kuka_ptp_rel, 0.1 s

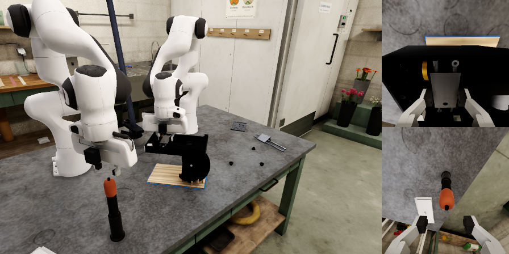R joints -6 -4 5 133 0 51 64, 561 -369 270, 0 0 -100, 91 42 0, 56. L joints 29 5 22 137 -4 37 5, 371 -32 188, 2 -1 -100, 76 65 1, 36. Camera 1133 -550 649, -69 60 -41, 65 76 2

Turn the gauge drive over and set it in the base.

L: PTP_REL {A1 -0.04, A2 -0.08, A3 -0.01, A4 0.21, A5 0.04, A6 -0.13, A7 -0.08}
L: GRIP(26.5)
